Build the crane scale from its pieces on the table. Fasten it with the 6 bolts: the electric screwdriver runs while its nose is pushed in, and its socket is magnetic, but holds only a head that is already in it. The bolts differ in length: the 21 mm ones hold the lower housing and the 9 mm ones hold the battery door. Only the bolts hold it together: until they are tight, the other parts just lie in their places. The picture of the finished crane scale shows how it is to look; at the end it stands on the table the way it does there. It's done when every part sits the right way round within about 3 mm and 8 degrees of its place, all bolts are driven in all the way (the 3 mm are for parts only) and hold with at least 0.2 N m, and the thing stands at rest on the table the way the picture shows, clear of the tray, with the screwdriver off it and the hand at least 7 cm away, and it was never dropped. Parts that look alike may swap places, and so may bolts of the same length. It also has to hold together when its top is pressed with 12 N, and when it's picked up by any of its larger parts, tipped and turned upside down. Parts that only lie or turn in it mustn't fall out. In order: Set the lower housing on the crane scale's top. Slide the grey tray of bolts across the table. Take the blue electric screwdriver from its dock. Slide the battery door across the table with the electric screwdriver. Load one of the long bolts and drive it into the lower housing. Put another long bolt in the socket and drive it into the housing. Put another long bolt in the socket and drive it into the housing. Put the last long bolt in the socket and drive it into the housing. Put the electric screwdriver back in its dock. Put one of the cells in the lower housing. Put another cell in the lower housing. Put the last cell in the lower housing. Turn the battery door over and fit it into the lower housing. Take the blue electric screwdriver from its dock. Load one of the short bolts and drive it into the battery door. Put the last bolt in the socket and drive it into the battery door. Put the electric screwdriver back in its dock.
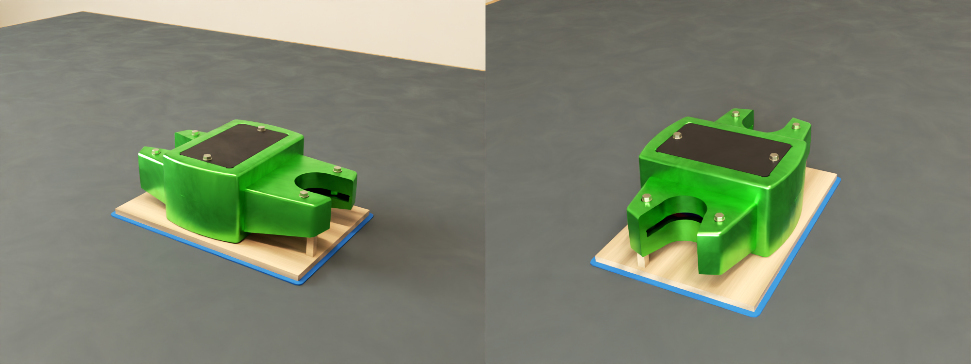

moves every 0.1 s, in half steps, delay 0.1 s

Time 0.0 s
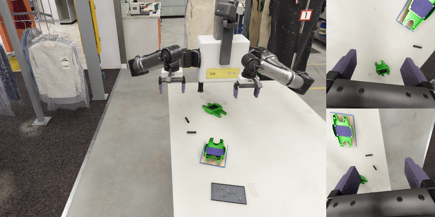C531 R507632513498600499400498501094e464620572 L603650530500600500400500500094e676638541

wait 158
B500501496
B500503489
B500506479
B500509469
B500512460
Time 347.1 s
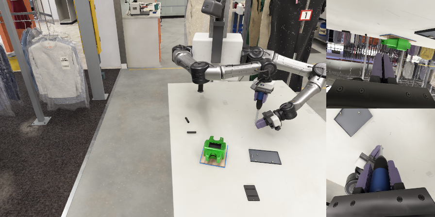C531 R622658531494600497421498561031e547624553 L625698531412546496505501400002e724643580

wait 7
L500500500500500500514
L500500500500500500511
hold
hold
hold
hold
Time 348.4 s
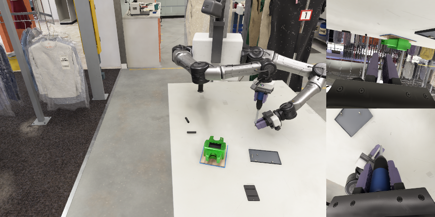C531 R622658530494600496421498561031e547624552 L625698531412546496505501400013e724643580

hold
hold
hold
hold
hold
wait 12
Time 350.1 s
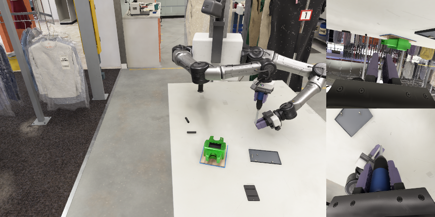C531 R622658530494600496421498561031e547624552 L625698531412546496505501400013e724643580

hold
hold
hold
hold
hold
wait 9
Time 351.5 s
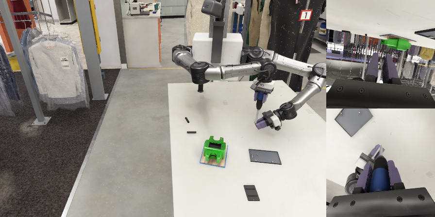C531 R622658530494600496421498561031e547624552 L625698531412546496505501400013e724643580

R502488500 L514500500500502500495
R502468502e500464502 L538500500500504498500
R492458500500496500500e488446502 L540502490500516490500
R472464492500490500500e468446500 L516506472498536478504
R444480487500484500500e444466495 L488510458496552468500
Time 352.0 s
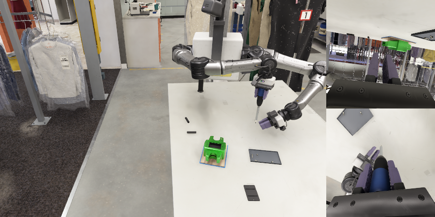C531 R622652531495600496420498559031e546618553 L631698530414551503497501400008e725640581

R418492483500478500500 L471510452492558466497
R406506485500472500500 L466512456488560466497
R402510485500470500500 L468512458486558466500
R402510483500470500500 L470510458482558468500
R402510483500470500500e406510505 L468510458478558472500
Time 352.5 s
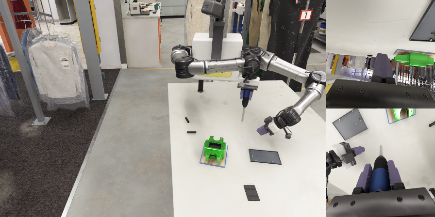C531 R599652527496600494408499540031e526615551 L625701519444575535448501415000e710646560

R402510483500470500500 L468510458476558474500e421490429
R402508485500470500500 L470510460474558476500
R402508483500470500500 L470510458470558480500
R402510483500470500500 L470512458468556482500
R412516481502474500500 L470510458468556486500
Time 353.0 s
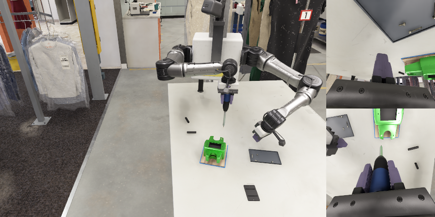C531 R573655522498600493401499513031e501619554 L617704507482592535412500453000e690645542

R430528481502480500500 L470512458468558488500
R458538486500486502500 L470512458466558492500
R484542492 L472510458464556496500
R498534496500498500500 L476518462468550500500
R500516498 L480530472476540502500e482504492
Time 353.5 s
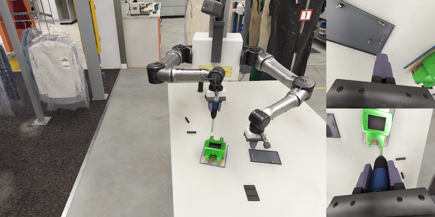C531 R561664518499600494400498499031e489625558 L609707496502600509400501503000e677643535

Re498498502 L486540482484526502500
L492540492492512502500e490516500
L498530498
L500512498
L502508500
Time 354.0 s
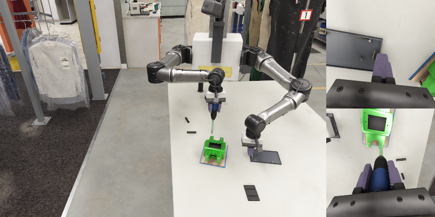C531 R560665518499600493400499499031e489624558 L606715493501600500402501519000e674646534

hold
hold
hold
hold
hold
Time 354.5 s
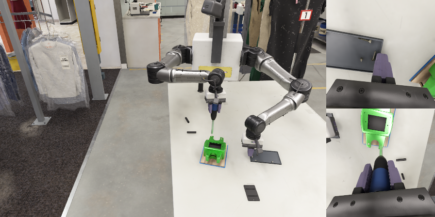C531 R560665518499600494400499499031e489624558 L606715493501600500402501519000e674646534

hold
hold
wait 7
R500500500
R502502502
R502506506
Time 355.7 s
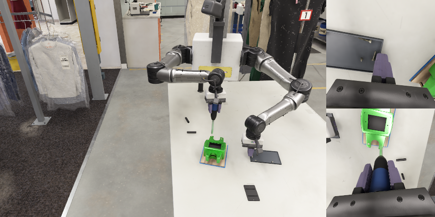C531 R560665518499600494400499499031e489624558 L606715493501600500402501519000e674646534

R502508506
R500508502
R500508500
R500508500
R500510500
